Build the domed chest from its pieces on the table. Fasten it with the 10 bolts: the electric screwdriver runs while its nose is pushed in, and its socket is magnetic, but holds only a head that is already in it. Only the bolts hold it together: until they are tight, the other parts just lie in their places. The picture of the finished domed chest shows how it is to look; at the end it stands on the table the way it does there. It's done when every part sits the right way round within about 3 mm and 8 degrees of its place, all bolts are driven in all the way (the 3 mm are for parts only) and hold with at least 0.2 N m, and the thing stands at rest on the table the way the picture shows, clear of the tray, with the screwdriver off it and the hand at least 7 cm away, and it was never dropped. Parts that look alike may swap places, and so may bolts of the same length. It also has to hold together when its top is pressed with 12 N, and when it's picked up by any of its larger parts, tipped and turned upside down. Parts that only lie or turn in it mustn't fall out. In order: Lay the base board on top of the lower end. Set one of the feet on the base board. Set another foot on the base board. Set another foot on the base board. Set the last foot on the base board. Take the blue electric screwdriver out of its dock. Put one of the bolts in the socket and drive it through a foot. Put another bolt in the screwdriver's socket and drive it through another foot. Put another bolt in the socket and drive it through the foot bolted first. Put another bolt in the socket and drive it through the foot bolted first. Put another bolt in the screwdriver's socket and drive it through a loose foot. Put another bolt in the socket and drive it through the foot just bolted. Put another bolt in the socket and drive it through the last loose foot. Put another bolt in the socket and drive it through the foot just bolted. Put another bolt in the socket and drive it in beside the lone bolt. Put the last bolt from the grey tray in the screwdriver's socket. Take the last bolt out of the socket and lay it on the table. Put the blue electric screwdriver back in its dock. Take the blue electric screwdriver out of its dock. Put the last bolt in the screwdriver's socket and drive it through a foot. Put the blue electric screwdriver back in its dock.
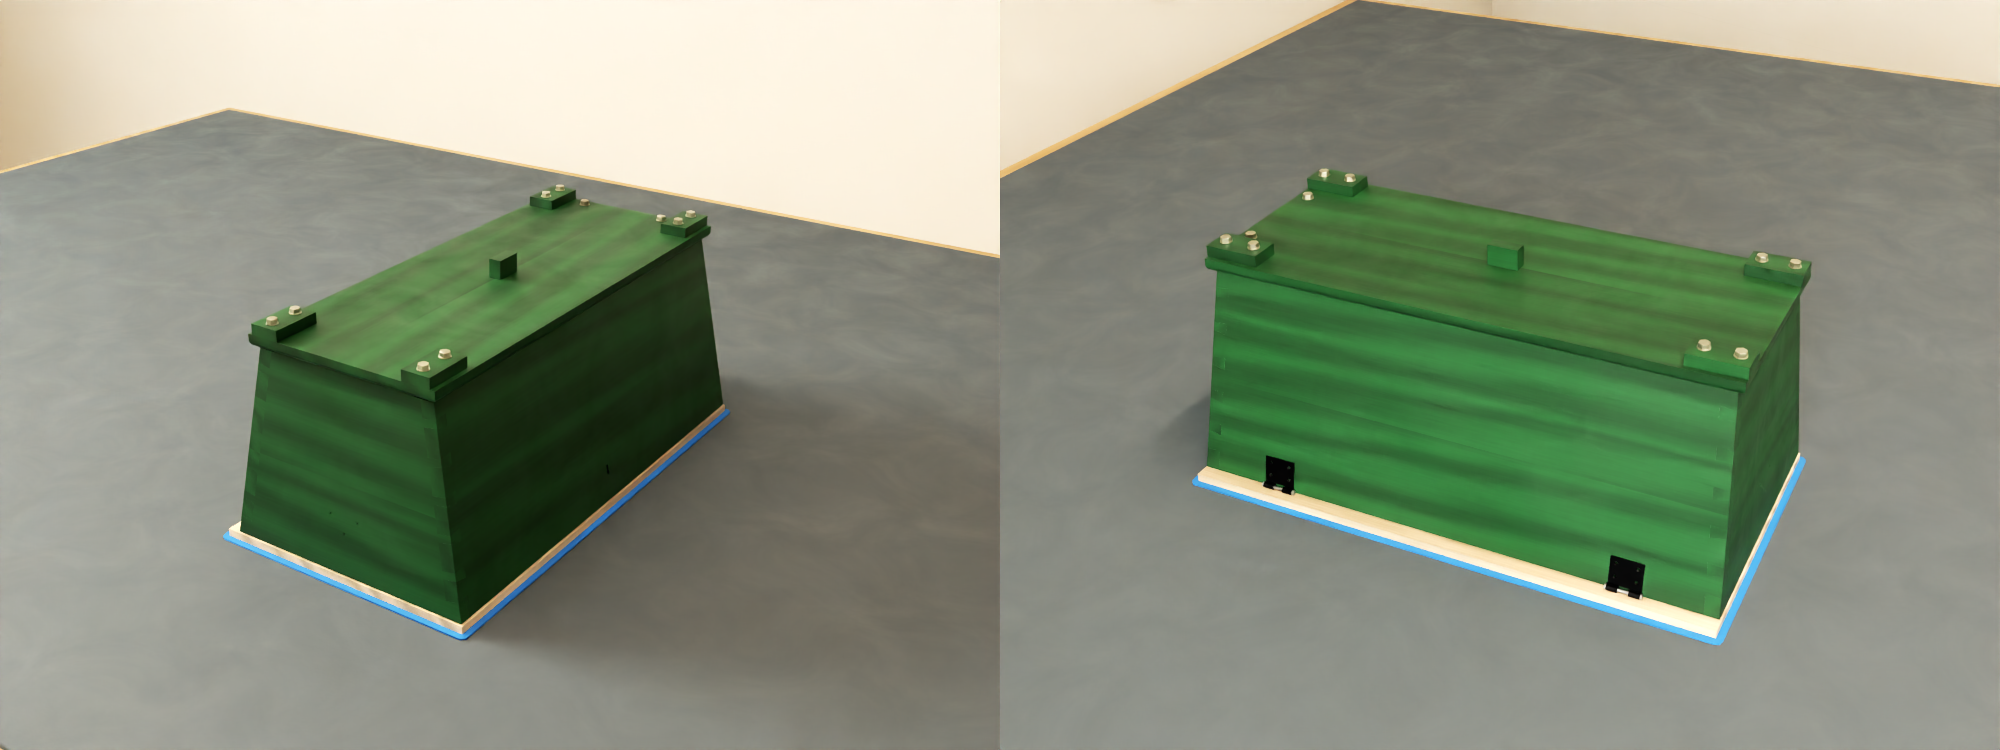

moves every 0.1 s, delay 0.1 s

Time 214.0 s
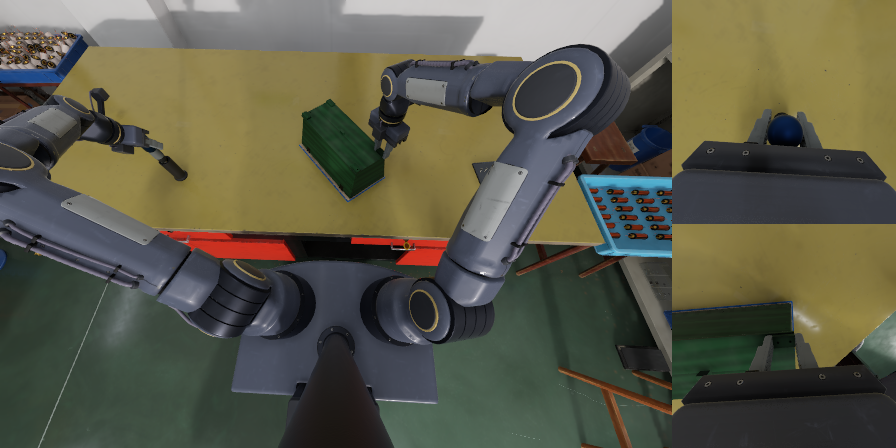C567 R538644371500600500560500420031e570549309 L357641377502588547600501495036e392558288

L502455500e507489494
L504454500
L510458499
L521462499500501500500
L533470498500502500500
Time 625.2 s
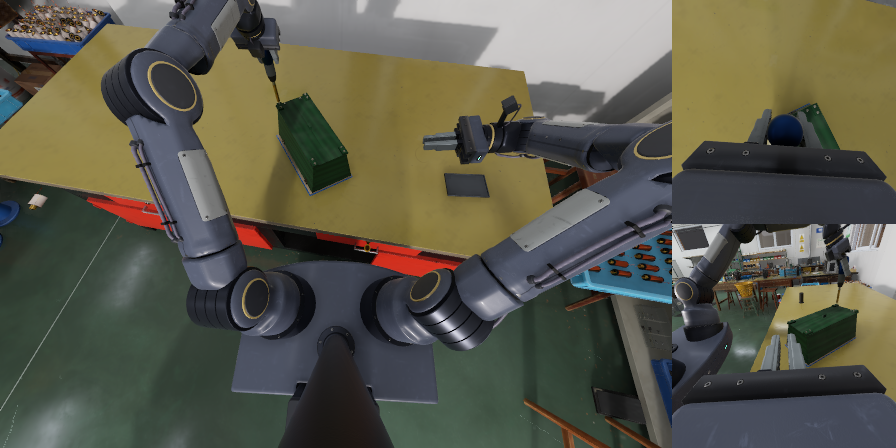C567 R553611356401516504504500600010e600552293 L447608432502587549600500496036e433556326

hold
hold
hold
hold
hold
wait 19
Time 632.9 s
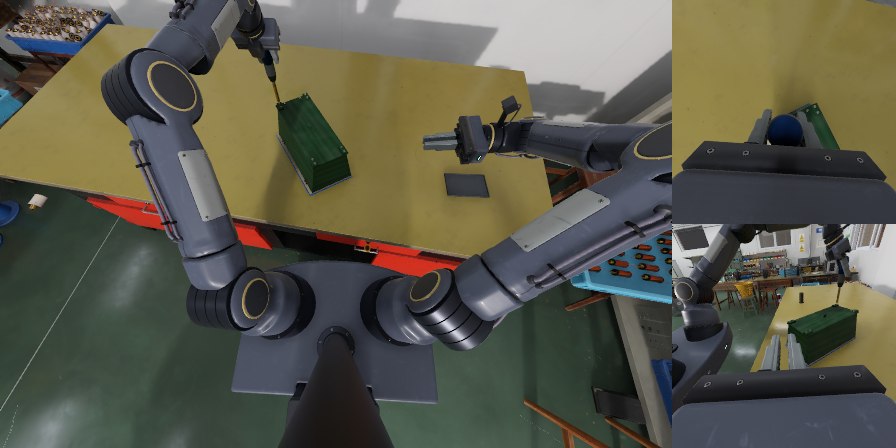C567 R553611356401516504504500600010e600552293 L447608432502587549600500496036e433556326

L499486498
L497480492500501500500
L493476482500503500500
L488476471500505500500
L484484460500506500500
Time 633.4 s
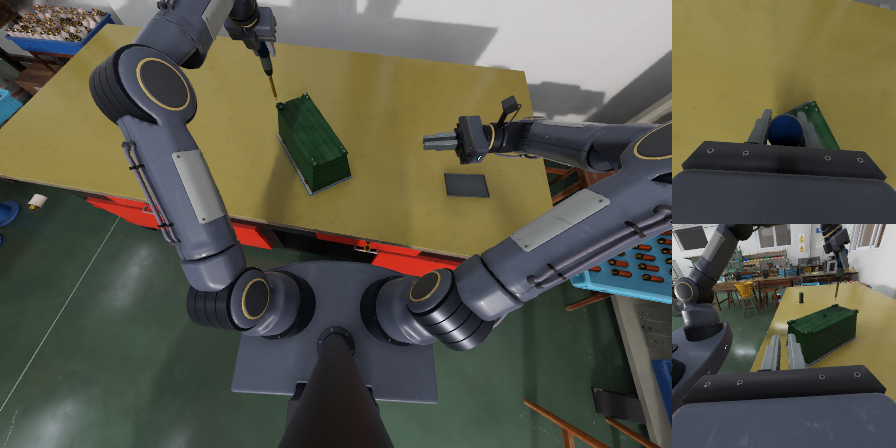C567 R553611356401516504504500600010e600552293 L446600428502587549600501494036e432552322

L482491452500507500500
L481495448499508500500
L482497448499508500500
L482498450500507500500
L482498452500507499500
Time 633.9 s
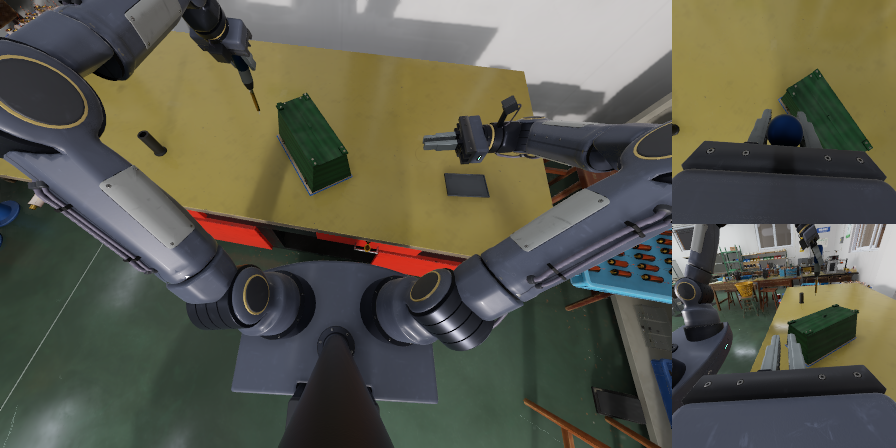C567 R553611356401516504504500600010e600552294 L437596404509587548598501481036e420539298

L485498459499507499500
L488499467499505500500
L493499478500503500500
L497498488500502500500
L499498495
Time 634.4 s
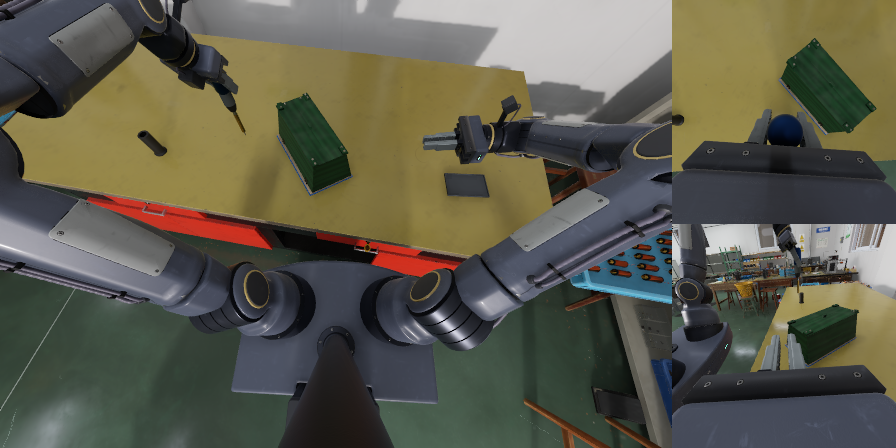C567 R553611356401516504504500600010e600552294 L430596384514587547596501471036e417533279

hold
hold
hold
hold
hold
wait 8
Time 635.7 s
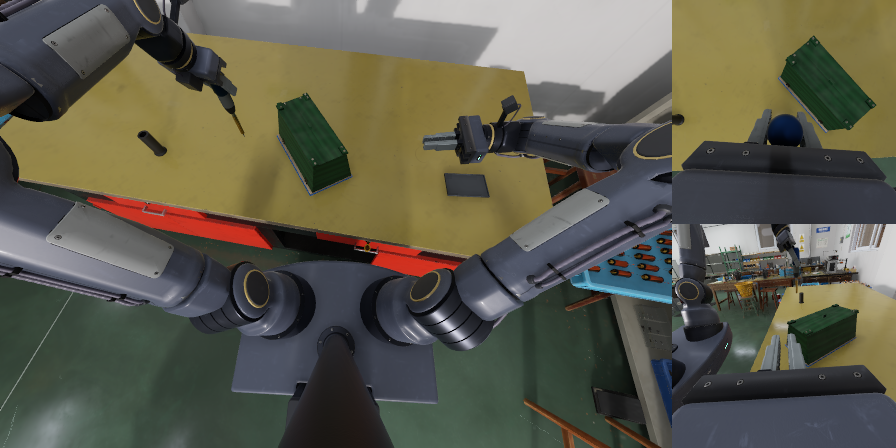C567 R553611356401516504504500600010e600552294 L430595383514587547595501470036e417533279

hold
hold
hold
hold
hold
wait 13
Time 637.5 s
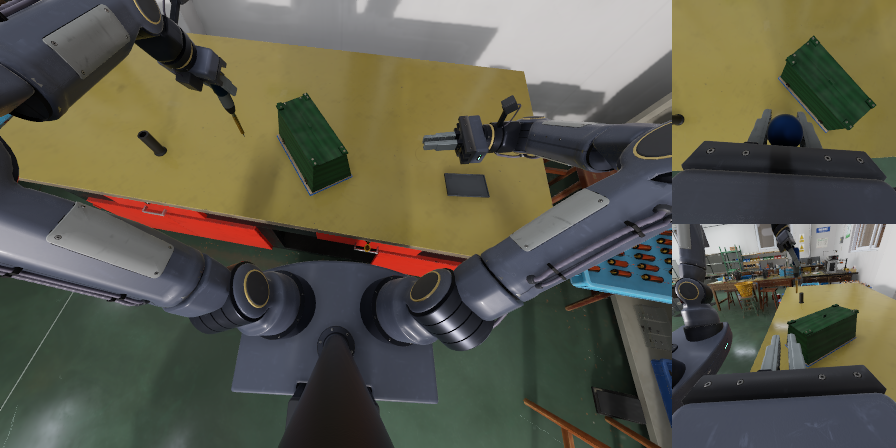C567 R553611356401516504504500600010e600552294 L430595383514587547595501470036e417533279

hold
hold
hold
hold
hold
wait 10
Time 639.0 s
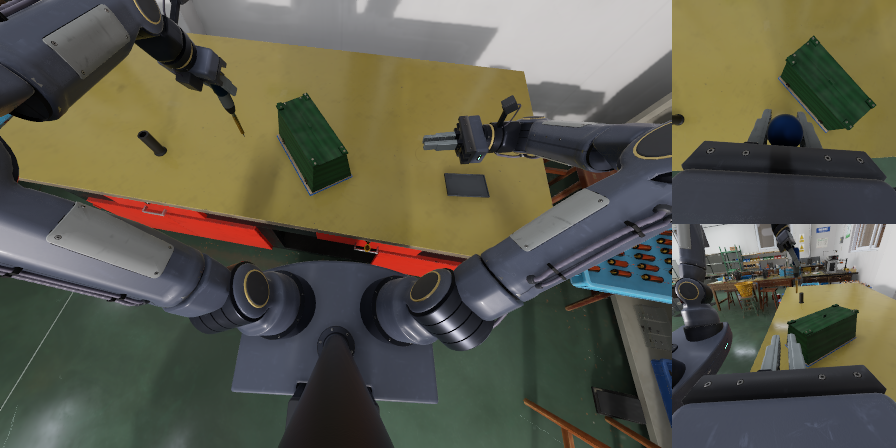C567 R553611356401516504504500600010e600552294 L430595383514587547595501470036e417533279

hold
hold
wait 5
B501503502
B503512506
B506523511
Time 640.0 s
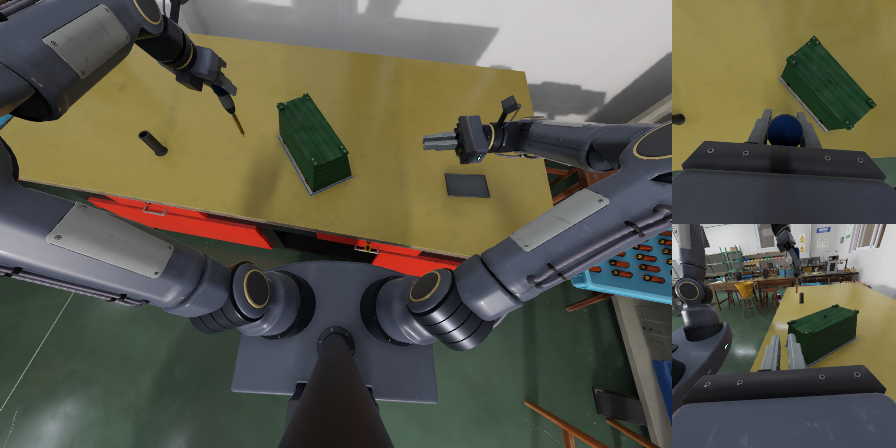C567 R552611357401515504504500600010e599552294 L429595383514587547595501470036e416533279

B508533517
B511543522
B513552526
B514557529
B514562531
